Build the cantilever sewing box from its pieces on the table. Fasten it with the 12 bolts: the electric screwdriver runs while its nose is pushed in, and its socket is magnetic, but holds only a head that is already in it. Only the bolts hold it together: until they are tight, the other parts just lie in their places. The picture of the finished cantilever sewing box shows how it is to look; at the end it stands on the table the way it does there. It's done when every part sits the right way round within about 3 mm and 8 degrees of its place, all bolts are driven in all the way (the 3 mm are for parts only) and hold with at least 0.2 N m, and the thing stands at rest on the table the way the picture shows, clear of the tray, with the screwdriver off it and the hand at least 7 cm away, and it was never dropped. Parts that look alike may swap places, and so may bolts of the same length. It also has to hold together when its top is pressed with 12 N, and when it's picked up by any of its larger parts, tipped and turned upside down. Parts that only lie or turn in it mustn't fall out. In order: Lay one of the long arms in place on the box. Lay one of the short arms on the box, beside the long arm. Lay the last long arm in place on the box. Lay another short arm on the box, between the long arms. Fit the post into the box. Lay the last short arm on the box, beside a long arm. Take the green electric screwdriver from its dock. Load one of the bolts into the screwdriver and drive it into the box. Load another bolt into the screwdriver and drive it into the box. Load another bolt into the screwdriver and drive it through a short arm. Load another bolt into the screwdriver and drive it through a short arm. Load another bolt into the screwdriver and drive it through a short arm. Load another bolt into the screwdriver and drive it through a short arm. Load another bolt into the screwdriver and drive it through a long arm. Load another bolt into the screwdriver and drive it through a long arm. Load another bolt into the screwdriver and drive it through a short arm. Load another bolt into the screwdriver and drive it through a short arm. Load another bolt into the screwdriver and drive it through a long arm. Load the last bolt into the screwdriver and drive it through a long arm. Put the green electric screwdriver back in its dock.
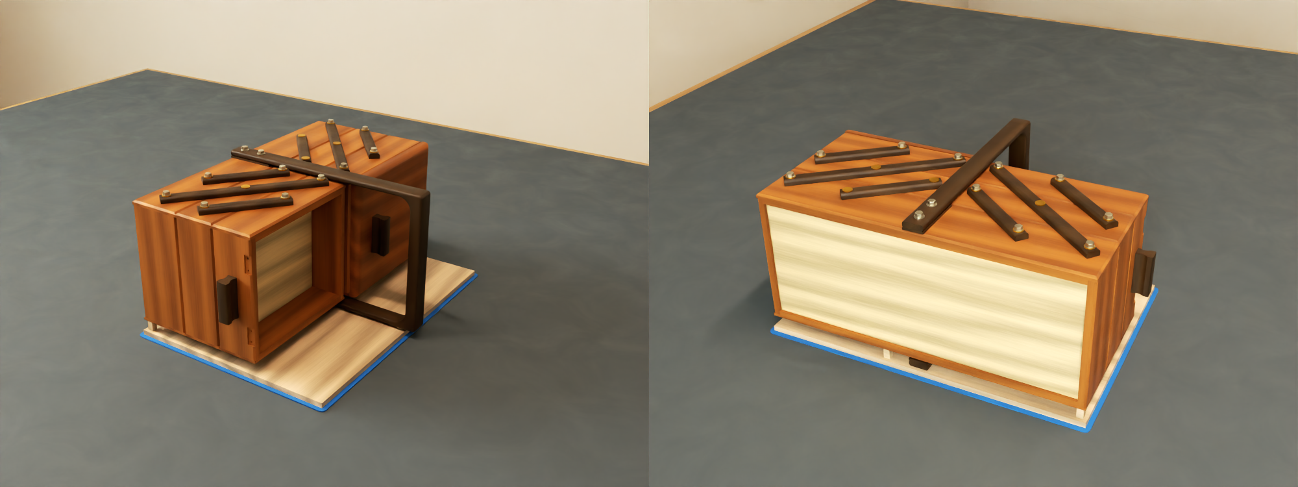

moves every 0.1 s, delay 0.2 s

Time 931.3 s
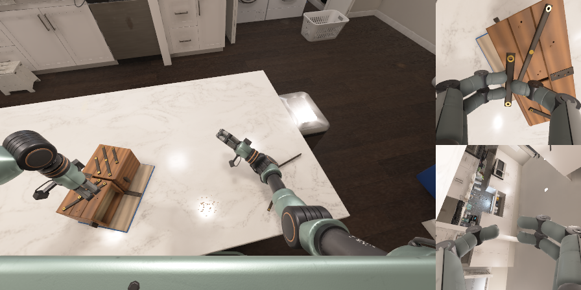C556 R498651367419469549497418443022t500480630i512519631m488519631e551624274 L391648306501600501421501562004t500511629i512490630m488490630e359565240 E500556

L478509505496509495500
L489518500496507495500
L500525498497505497500
L503526498498502499500
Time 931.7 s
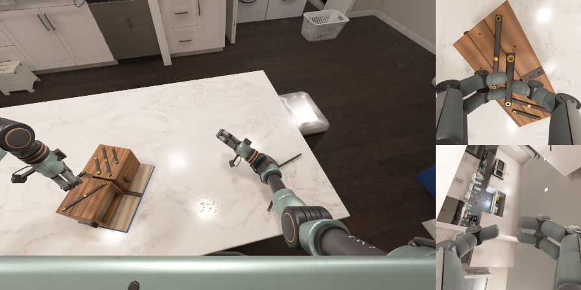C556 R498651367419469549497418443022t500480630i512519631m488519631e551624273 L377648313506600496432508573004t500511629i512490630m488490630e362576239 E500556

L501522498t500498499
L500514498
hold
hold
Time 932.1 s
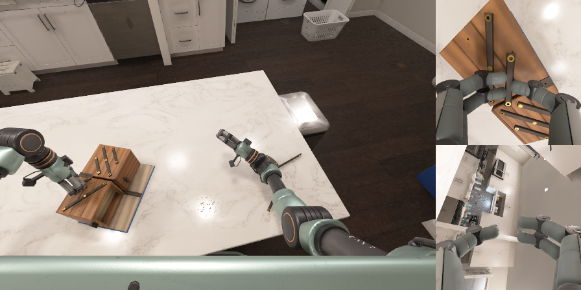C556 R498651367419469549497418443022t500480630i512519631m488519631e551624273 L377659312510599492435513575004t500511629i512490630m488490630e369593239 E500556

hold
hold
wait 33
L501500499
L501503499
